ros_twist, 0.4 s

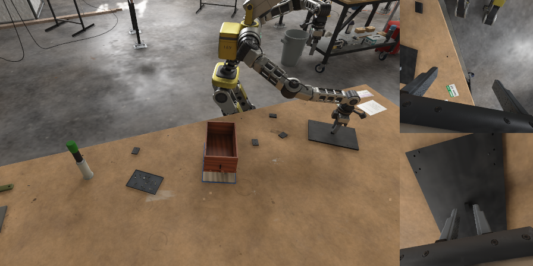R 575 -379 47, 0 0 -100, -10 -99 0, 28. L 404 -15 321, 0 0 -100, 0 100 0, 110. Base. Camera 39 -1455 960, -14 69 -71, 98 20 0

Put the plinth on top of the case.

right_twist: {linear: {x: -0.003, y: -0.003, z: -0.049}, angular: {x: 0.00, y: 0.00, z: 0.00}}
right_gripper: {position: 0.028}
left_twist: {linear: {x: 0.000, y: 0.000, z: 0.000}, angular: {x: 0.00, y: 0.00, z: 0.00}}
left_gripper: {position: 0.110}
cmd_vel: {linear: {x: 0.000, y: 0.000}, angular: {z: 0.000}}
